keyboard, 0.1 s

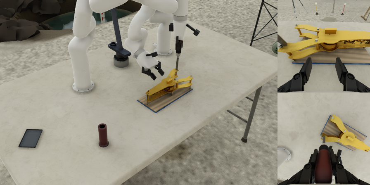R 239 773 1472, 6 100 -5, -33 -2 -94, 30. L 122 947 1434, 62 46 -63, -72 0 -70, 60. Camera 1020, 1 60 80, 100 -2 0

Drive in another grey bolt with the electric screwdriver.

R> f1 x30
